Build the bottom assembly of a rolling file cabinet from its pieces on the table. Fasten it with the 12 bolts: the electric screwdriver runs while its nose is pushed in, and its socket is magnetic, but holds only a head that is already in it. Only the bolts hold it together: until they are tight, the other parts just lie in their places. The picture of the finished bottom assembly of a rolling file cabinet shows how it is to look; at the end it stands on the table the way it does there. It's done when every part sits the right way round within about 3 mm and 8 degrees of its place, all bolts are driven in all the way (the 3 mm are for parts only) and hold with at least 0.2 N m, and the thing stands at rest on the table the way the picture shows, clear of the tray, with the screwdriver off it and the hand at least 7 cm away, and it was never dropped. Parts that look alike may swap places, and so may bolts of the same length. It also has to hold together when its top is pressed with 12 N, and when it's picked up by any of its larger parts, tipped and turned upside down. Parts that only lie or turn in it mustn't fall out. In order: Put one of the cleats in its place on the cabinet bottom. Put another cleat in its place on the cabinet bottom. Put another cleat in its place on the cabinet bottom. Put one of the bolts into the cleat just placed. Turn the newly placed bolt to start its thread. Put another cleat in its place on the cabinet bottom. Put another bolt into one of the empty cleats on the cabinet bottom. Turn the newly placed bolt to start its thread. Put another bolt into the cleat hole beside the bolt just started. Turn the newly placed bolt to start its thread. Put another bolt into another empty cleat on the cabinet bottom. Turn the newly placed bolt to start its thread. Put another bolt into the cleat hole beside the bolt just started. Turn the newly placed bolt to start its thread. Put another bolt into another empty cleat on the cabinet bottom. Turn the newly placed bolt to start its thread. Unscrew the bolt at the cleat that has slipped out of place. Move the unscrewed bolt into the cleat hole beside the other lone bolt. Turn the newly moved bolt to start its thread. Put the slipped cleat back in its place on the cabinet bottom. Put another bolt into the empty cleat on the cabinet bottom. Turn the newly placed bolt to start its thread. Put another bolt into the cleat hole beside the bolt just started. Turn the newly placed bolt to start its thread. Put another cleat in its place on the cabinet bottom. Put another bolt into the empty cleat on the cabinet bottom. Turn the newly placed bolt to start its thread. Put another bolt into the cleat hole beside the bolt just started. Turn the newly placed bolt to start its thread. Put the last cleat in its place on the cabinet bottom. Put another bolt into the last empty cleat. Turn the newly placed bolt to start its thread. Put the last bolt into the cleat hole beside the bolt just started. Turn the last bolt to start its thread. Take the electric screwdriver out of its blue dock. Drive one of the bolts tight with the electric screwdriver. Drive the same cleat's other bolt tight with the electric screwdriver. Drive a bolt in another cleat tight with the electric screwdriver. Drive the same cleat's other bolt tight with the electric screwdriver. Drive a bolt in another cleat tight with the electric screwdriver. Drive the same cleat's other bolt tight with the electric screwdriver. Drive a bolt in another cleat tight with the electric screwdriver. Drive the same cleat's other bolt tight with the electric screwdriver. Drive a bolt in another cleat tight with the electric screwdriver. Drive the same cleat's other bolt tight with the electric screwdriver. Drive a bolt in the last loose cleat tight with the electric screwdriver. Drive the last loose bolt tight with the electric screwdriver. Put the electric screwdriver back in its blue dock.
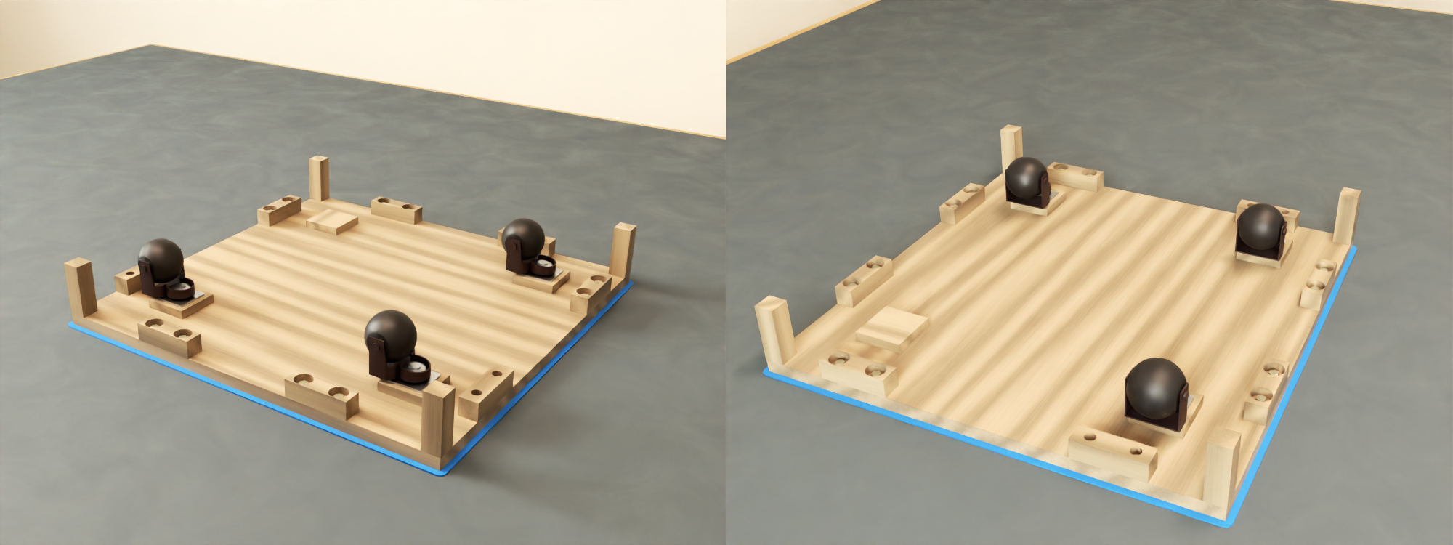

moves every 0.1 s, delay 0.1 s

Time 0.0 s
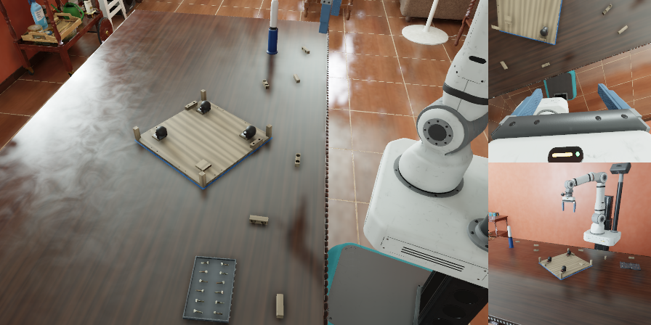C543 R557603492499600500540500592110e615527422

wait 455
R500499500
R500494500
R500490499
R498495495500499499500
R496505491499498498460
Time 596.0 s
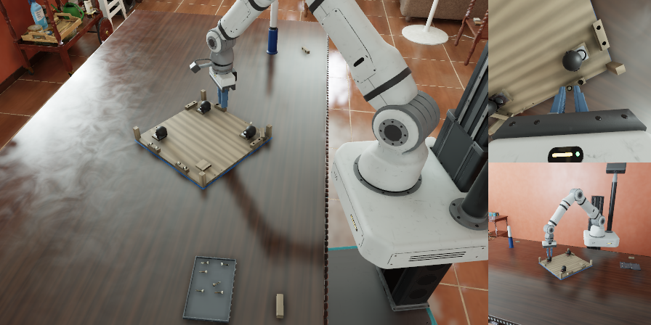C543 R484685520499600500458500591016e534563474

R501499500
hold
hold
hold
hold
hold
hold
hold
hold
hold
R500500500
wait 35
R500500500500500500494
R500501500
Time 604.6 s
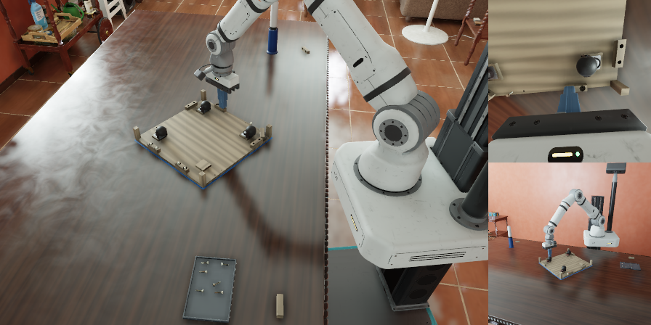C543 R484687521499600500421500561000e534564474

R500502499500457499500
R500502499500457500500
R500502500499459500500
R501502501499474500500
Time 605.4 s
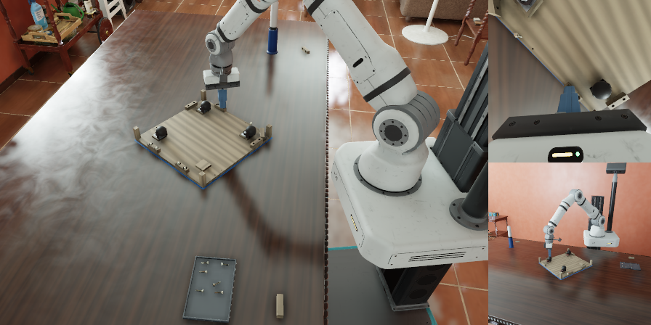C543 R483687521500600500405500469000e533564474

R501502500500471500500
R500502500500481500500
R500502500
hold
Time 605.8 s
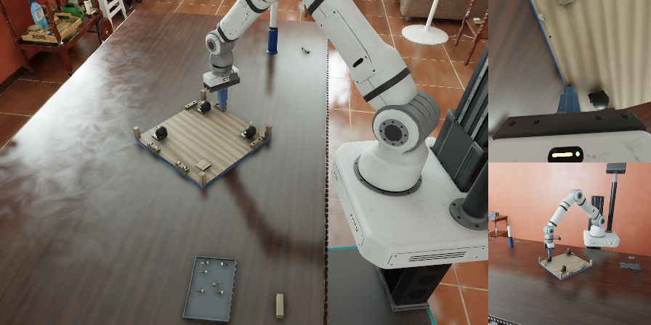C543 R483687521500600500417500444000e534564474

hold
hold
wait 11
R501502500
R501502500500513500500
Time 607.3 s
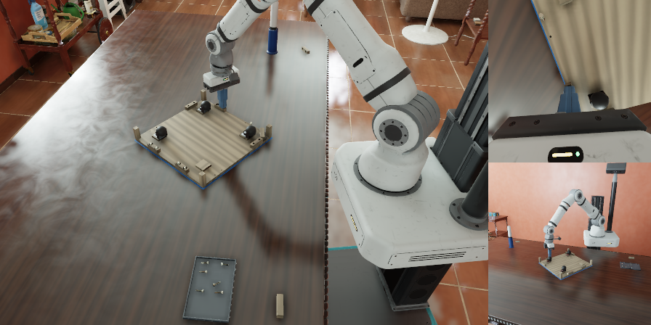C543 R483687521500600500417500444000e534564474

R501502500500534500500
R501502500500548500500
R501502500500553500500
R500502500500554500500
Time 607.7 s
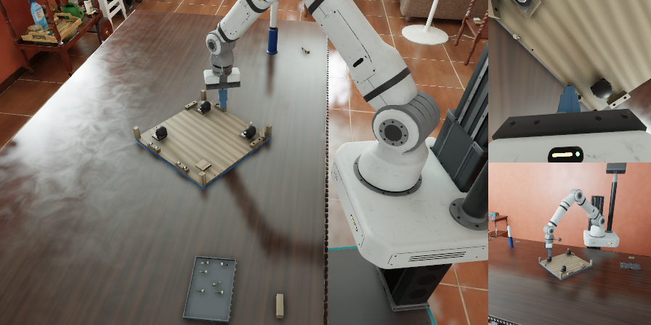C543 R484687521500600500400500501000e534564474

R500502500499553500500
R500502500499553500500
R500502500500553499500
R500502500500553499500
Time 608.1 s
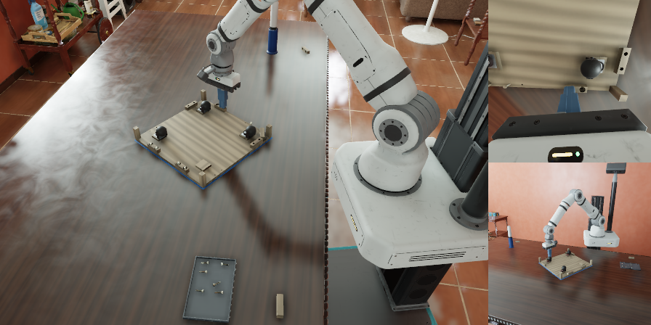C543 R484687521499600500423500564000e534564474

R500502500500553500500
R501502500500554500500
R500502500500553500500
R500502500500553500500
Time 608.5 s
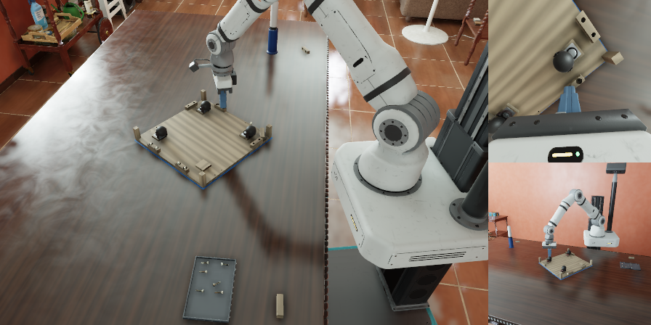C543 R484687520499600500490500600000e534564474

R500502500500553500500
R501502500500553500500
R501502500500553500500
R500502500500553500500
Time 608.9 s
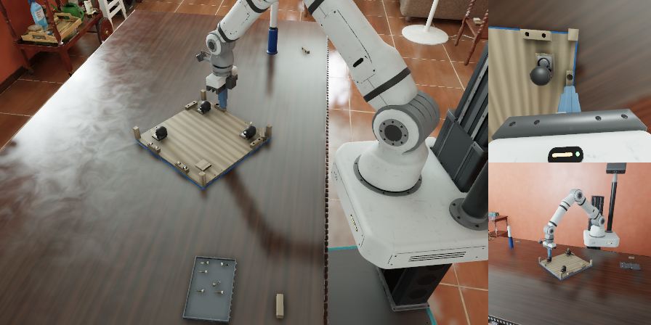C543 R484687520499600500570500572000e534564474

R500502499499554500500
R500502499500554500500
R500502500500553500500
R500502500500553500500
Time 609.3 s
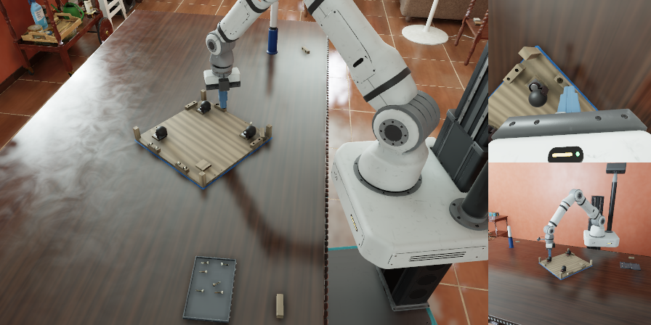C543 R484687520499600500600501502000e534564474

R500502501500553500500
R500502500500553500500
R500502500500553500500
R500502500500553500500
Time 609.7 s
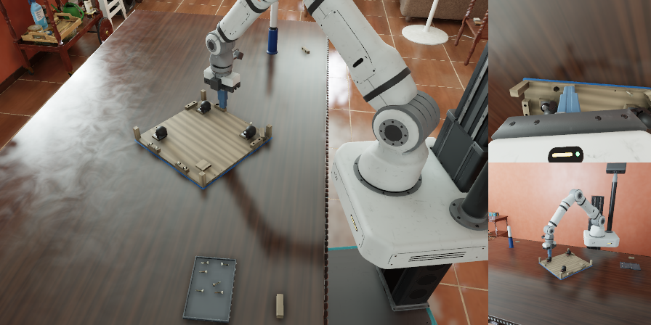C543 R484687520500600500573501431000e534564474

R500502501500553500500
R500502501500553500500
R501502501500554500500
R500502501500554500500
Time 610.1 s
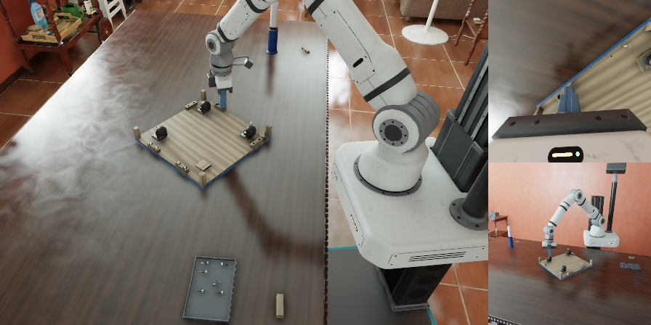C543 R483687520500600500504500400000e534564474

R500502500500553500500
R500502500501539500500
R501502501501519500500
hold
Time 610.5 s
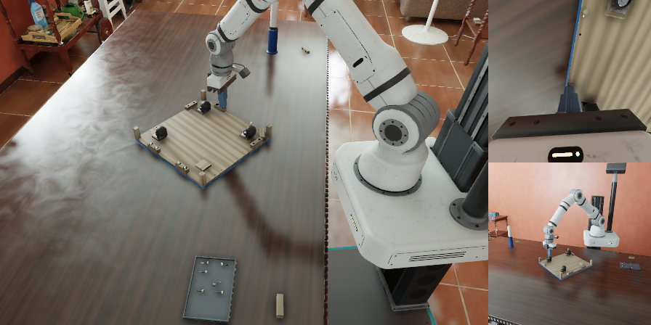C543 R483687521500600501451500413000e534564474

hold
R500502500
hold
hold
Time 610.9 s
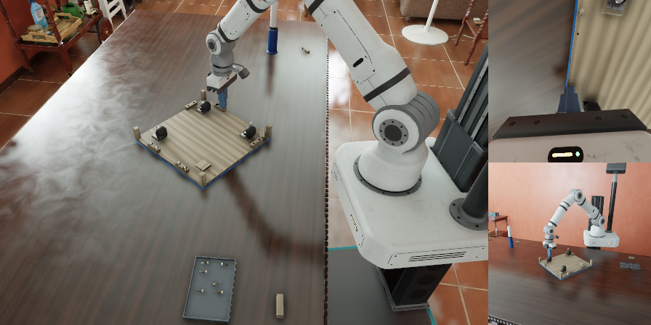C543 R483687521500600501451500413000e534564474

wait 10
R500501500
R500500500
R500498500500500500514
hold
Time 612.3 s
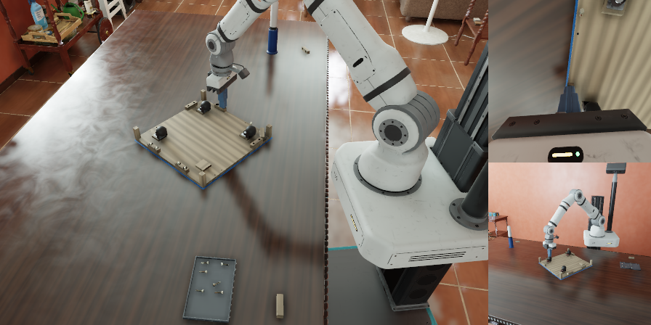C543 R483687521500600501451500413000e534564474

hold
hold
hold
hold
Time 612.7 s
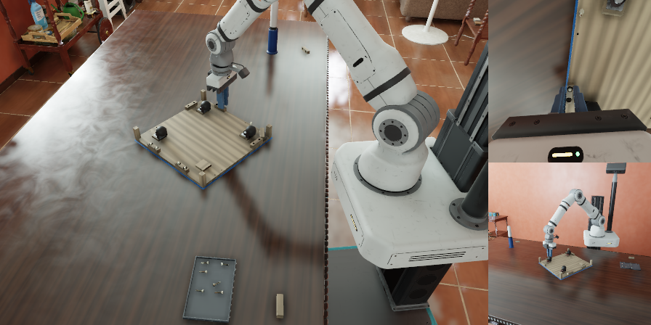C543 R483687521500600501451501413014e534564474

hold
R500502500
R500503500
R500503500
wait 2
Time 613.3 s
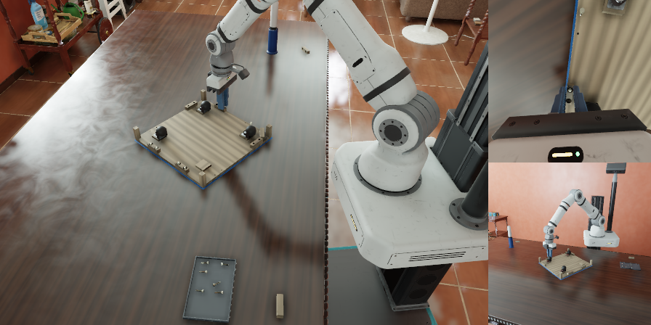C543 R483688521500600501451501413014e533564474

R500499500500500500495
hold
hold
R500500500500500500497
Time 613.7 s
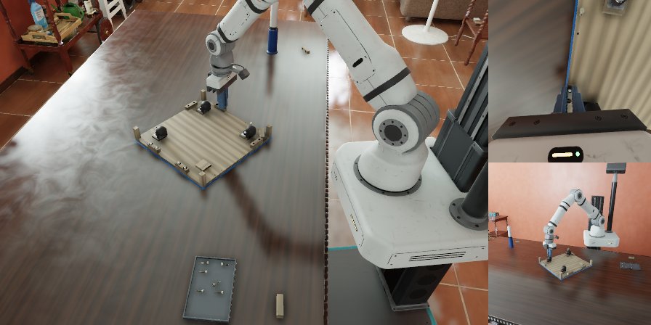C543 R483688521500600501451501413008e533564474

hold
hold
hold
R501500500500500500497
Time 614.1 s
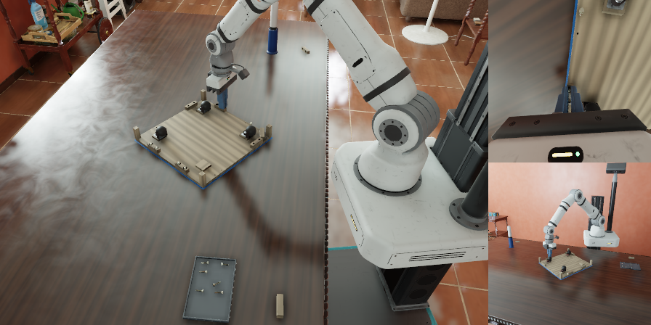C543 R483688521500600501451500413005e533564474

hold
hold
R500500500500500499504
hold
hold
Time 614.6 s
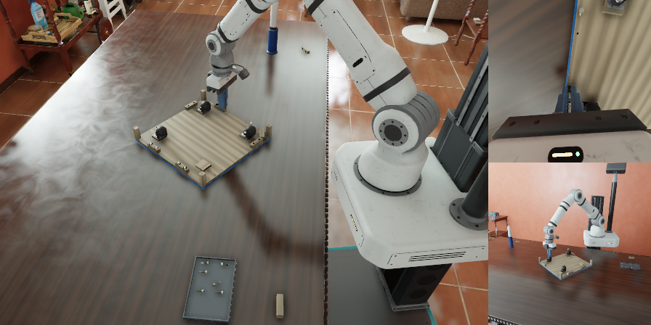C543 R483688521500600501451501413005e533565474

hold
hold
hold
hold
hold
hold
hold
hold
hold
R501499500
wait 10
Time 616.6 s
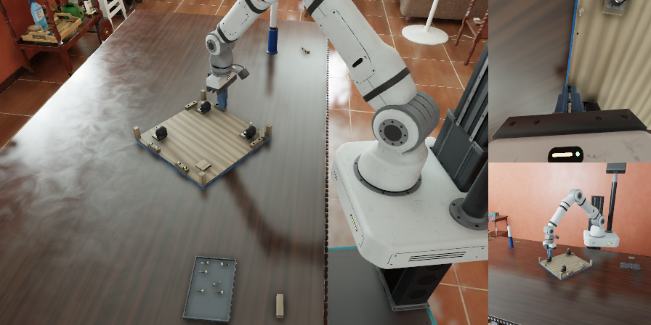C543 R483688521500600501451501413005e533564474

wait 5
R501500500500500500514
R501500500500500500508
hold
hold
hold
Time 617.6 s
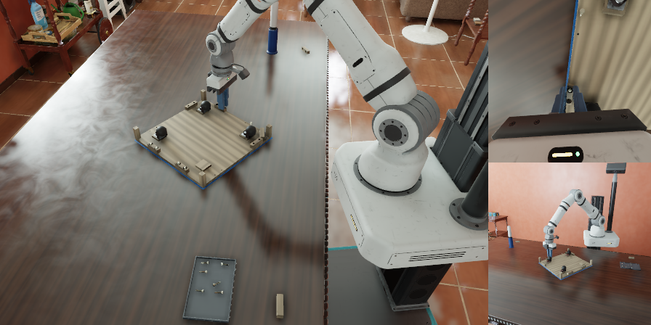C543 R484688521500600501451501413013e534564474

R500498500
R500497500
R500496500
R500495500
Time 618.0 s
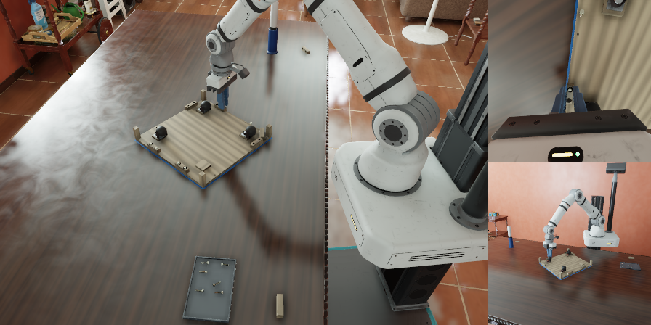C543 R484687521500600501451501413013e534564474

R500494500
R499494500
R499496500500487500500
R500498500500467500500
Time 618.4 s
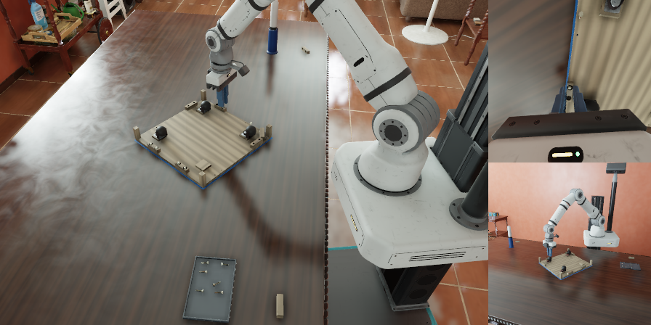C543 R483685521500600501457501410013e534563473

R500500500500454500500
R500500500500450500500
R500500500500449500500
R501499500500449500500
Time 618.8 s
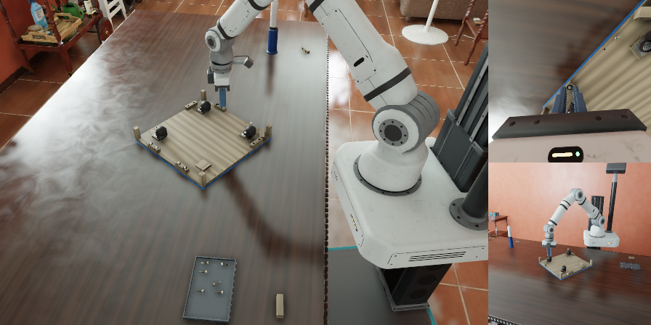C543 R483685520500600501526501404013e534563473

R501499500500450500500
R500500500500450500500
R500500500500462500500
R500500500500482500500
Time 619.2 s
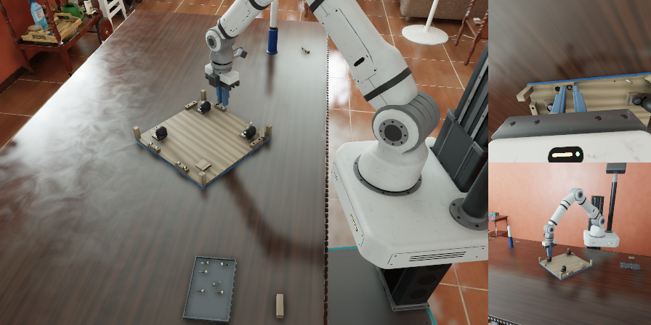C543 R484684520499600501578501438013e535562473

hold
hold
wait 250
R500500500500500500503
R501497499500501500500
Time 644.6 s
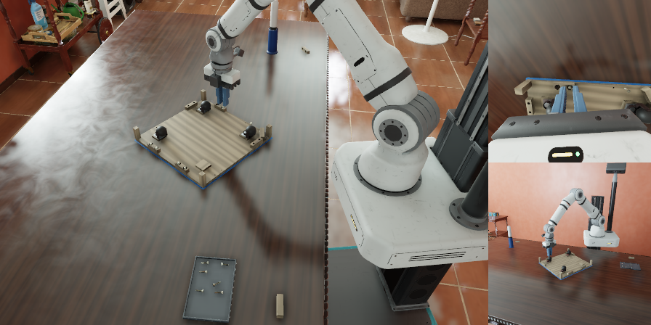C543 R484684520499600501583501445013e535563473

R502494498500503500500
R504494497500506500500
R505497495499509500500
R507499494499512500500
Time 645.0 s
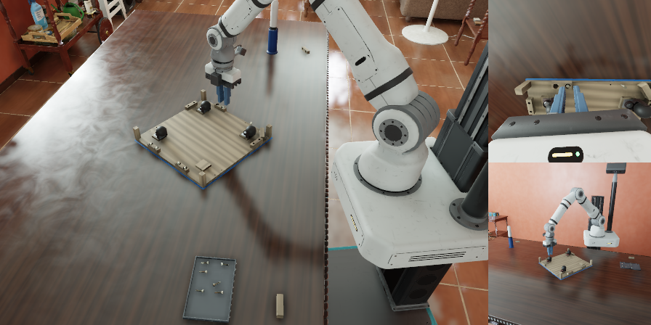C543 R485683519499600500578501438016e536561472

R508499493500515500500
R509499492500517499500
R509499491500518500500
R510500491500518500500
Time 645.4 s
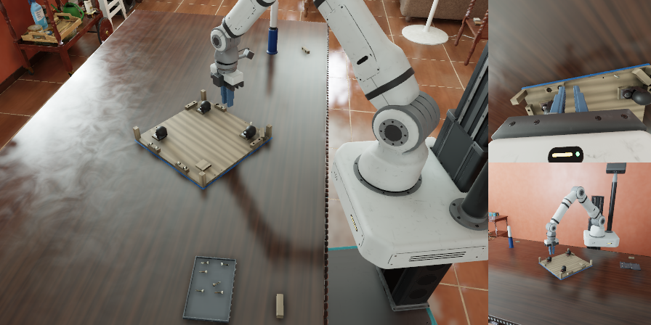C543 R489682515499600500561501421016e538558471

R511499491500518500500
R511500491500518500500
R511500490500518500500
R511501490500518500500
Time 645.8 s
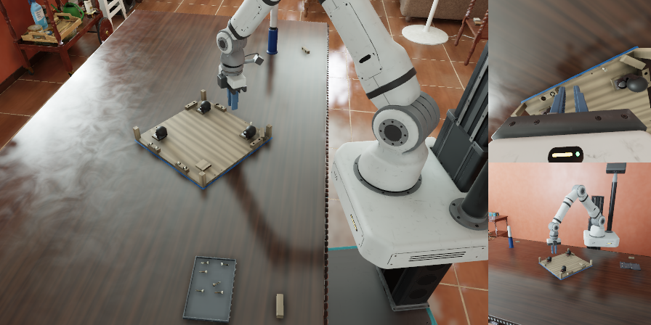C543 R493682511499600501538501407016e540555469

R510501491500519500500
R509501491500519500500
R510502490499518500500
R510502490499518500500
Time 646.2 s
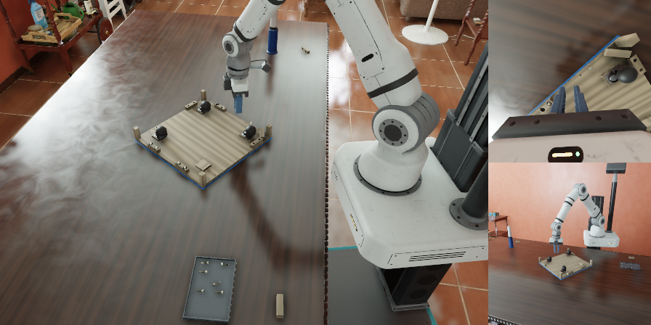C543 R497683507499600500511500401016e542553467

R511501491500518500500
R511501491500518499500
R510501491500518500500
R510502491500517500500
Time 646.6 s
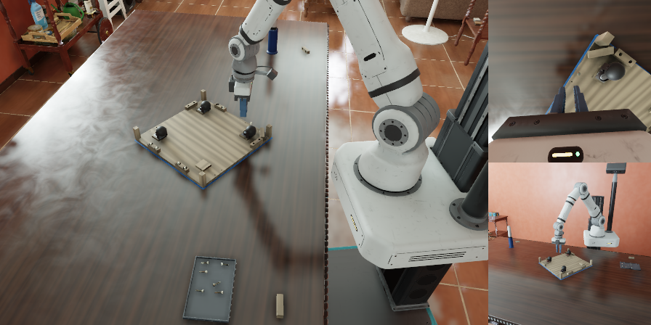C543 R502684504499600500484500401016e544550465

R510502491500516500500
R508502493500515500500
R507502494500513500500
R506501495500510500500
